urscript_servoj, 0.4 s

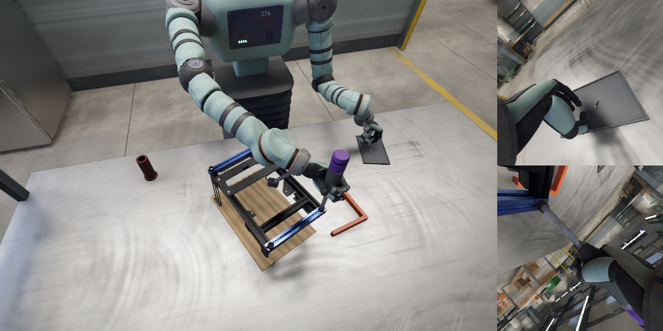R joints 87 19 -80 39 -17 18 2, 748 55 257, 95 24 -18, -28 94 -19, 0, tips 30 55 85, 16 29 61, 5 27 61. L joints 11 10 5 108 26 -135 138, 407 376 20, 15 -7 -99, 9 -99 9, 5, tips 14 -27 90, 15 -52 91, 5 -37 62. Torso joints 255. Base. Camera 996 -194 744, -63 10 -77, 20 98 -4
servoj([1.5189, 0.3346, -1.3979, 0.6771, -0.2953, 0.3130, 0.0394]) # right
rq_move(255) # right
set_thumb([0.030, 0.055, 0.085]) # right
set_index([0.016, 0.029, 0.061]) # right
set_middle([0.005, 0.027, 0.061]) # right
servoj([0.1896, 0.1821, 0.0816, 1.8899, 0.4625, -2.3499, 2.4151]) # left
rq_move(239) # left
set_thumb([0.014, -0.027, 0.090]) # left
set_index([0.015, -0.052, 0.091]) # left
set_middle([0.005, -0.037, 0.062]) # left
set_torso([0.255])
set_base([0.000, 0.000, 0.0000])

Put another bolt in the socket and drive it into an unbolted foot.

servoj([1.5088, 0.3256, -1.3817, 0.6650, -0.2991, 0.3162, 0.0177]) # right
set_thumb([0.028, 0.057, 0.084]) # right
set_index([0.018, 0.038, 0.047]) # right
set_middle([0.005, 0.039, 0.047]) # right
servoj([0.1905, 0.1821, 0.0818, 1.8890, 0.4626, -2.3502, 2.4151]) # left
set_index([0.014, -0.052, 0.091]) # left
set_middle([0.005, -0.037, 0.063]) # left
set_base([0.000, 0.000, 0.0002])
